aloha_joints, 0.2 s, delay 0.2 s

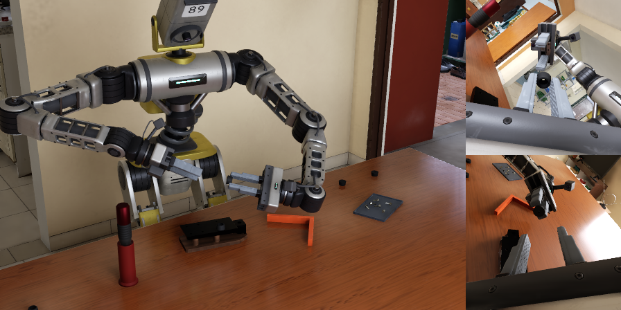R joints 83 71 -95 123 -67 18 -72, 437 -109 210, 41 82 -40, 81 -13 57, 42. L joints 64 18 -84 49 -2 88 -68, 465 -15 182, -41 -88 23, -62 46 64, 21. Torso joints 360. Base. Camera 1903 -668 916, -84 38 -39, 41 91 0
[1.116, 0.323, -1.467, 0.857, -0.038, 1.531, -1.190, 0.19, 1.455, 1.233, -1.660, 2.154, -1.176, 0.318, -1.256, 0.38, 0.360, 0.000, 0.000, 0.000]

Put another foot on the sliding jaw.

[1.267, 0.431, -1.578, 1.105, -0.304, 1.285, -1.321, 0.16, 1.514, 1.444, -1.707, 2.157, -1.202, 0.538, -0.947, 0.38, 0.364, 0.000, 0.000, 0.000]
